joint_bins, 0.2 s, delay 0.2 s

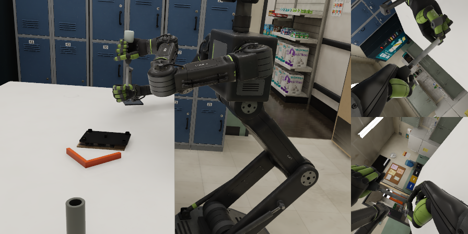R joints 15 42 -28 95 153 -47 -3, 437 -114 162, -29 91 28, 95 31 -1, 0, tips 18 40 106, 19 53 108, 7 45 64, -10 42 58, -22 41 52. L joints 76 0 -77 111 -2 -97 -23, 498 -91 304, 91 40 -5, -38 90 19, 0, tips 35 -63 103, 19 -37 69, 6 -36 70, -9 -30 67, -21 -29 66. Torso joints 344. Base. Camera 553 1269 507, -22 -92 -31, -98 21 7

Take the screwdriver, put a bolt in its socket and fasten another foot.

128 128 128 128 128 128 128 0 128 128 128 128 128 128 128 128 128 128 128 128 128 128 128 128 127 128 128 128 128 128 0 128 128 128 128 128 127 128 128 128 128 128 128 128 128 128 128 128 128 128
